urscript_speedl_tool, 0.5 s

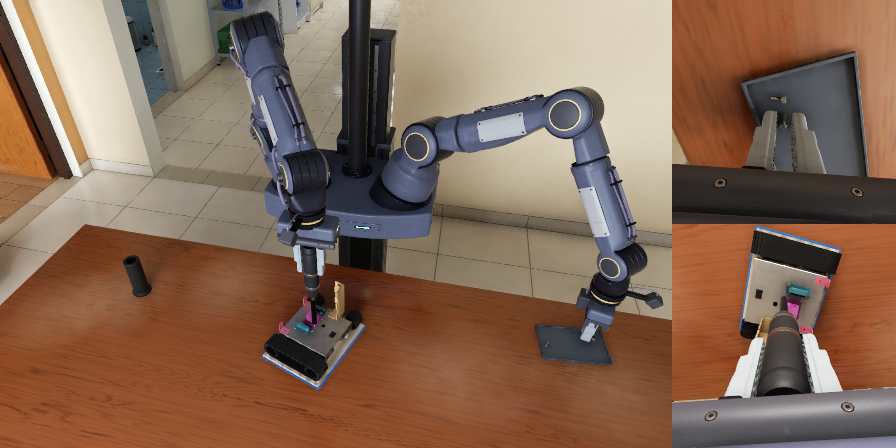R -60 673 706, 0 100 0, -97 0 24, 32. L 561 891 707, 0 100 0, -47 0 -88, 12. Base. Camera 915, -1 62 78, 100 1 0

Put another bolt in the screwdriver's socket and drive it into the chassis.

speedl(in_tool([-0.005, 0.003, 0.005, 0.00, 0.00, 0.00]), a=5) # right
rq_move(255) # right
speedl(in_tool([-0.001, 0.000, 0.013, 0.00, 0.00, 0.00]), a=5) # left
rq_move(227) # left
set_base([0.000, 0.000, 0.000])
